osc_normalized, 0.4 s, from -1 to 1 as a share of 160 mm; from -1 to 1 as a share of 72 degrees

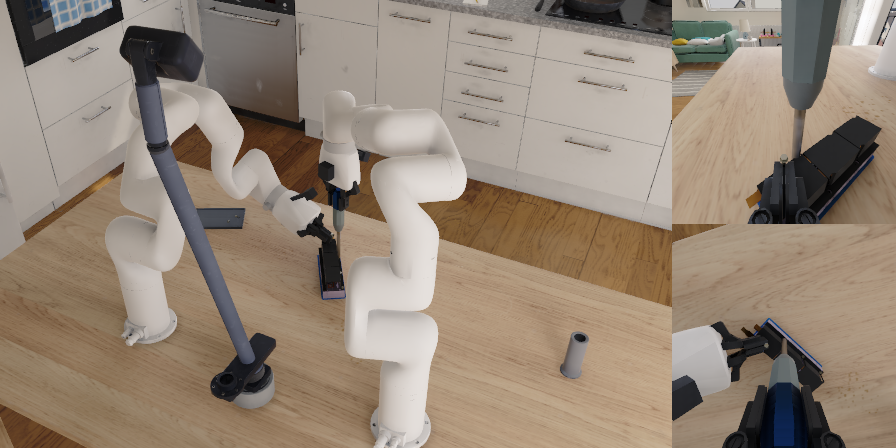R 465 23 226, 0 0 -100, -25 -97 0, 29. L 484 76 80, -8 -92 -37, -100 9 0, 2. Camera -847 -647 1240, 71 37 -60, 46 -89 0

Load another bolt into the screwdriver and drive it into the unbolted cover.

[-0.002, -0.006, -0.015, 0.000, 0.000, 0.000, 1.00, 0.000, 0.000, 0.000, 0.000, 0.000, 0.000, 1.00]
